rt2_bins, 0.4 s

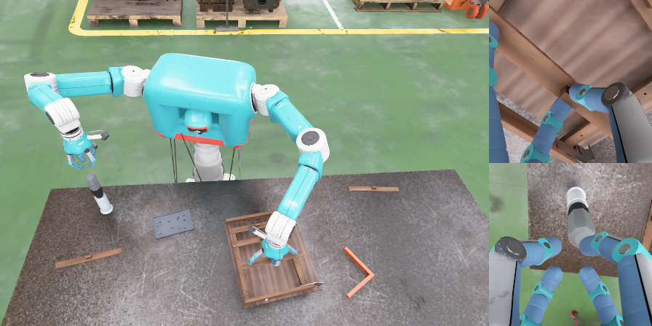R 443 -293 271, 0 0 -100, 92 -39 1, 26, tips 0 -20 123, 20 0 123, 0 20 123, -20 0 123. L 586 373 94, -1 0 -100, -92 -39 1, 2, tips 0 8 122, 76 0 122, 0 -7 122, -83 0 119. Base. Camera 1057 310 1105, -65 -7 -76, -16 99 4

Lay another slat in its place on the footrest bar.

0 128 128 128 128 128 128 201 128 128 128 128 128 128 128 128 128 128 128 128 135 128 104 128 129 128 255 128 128 128 128 128 128 128 128 128 128 128 128 128 128 128
